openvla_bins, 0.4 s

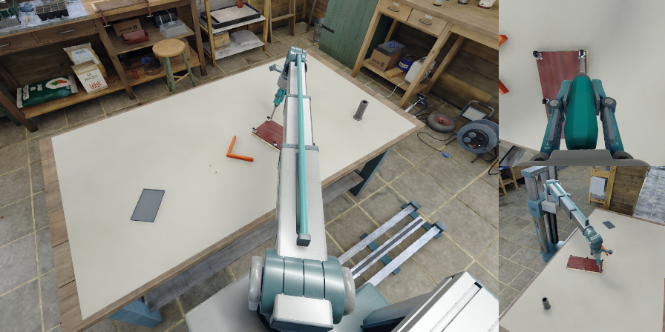R 145 -326 1187, -22 57 79, 66 -51 55, 28. Base. Camera 902, 0 -61 -79

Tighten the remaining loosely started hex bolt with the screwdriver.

113 130 129 128 145 115 0 128 128 128
